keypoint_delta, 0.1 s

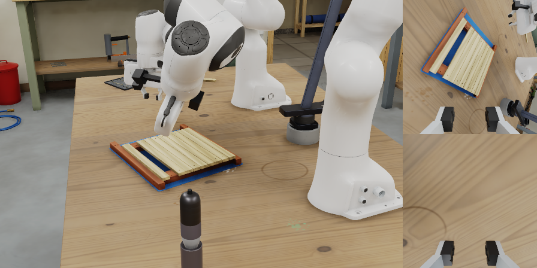R -177 546 1591, 0 100 -2, -92 0 39, 36. L -64 390 1067, -15 71 69, 37 -61 71, 36. Camera 625, -1 40 92, 100 2 0

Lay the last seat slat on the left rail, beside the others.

R495500555497500493506500509 L500500500500500501500500500
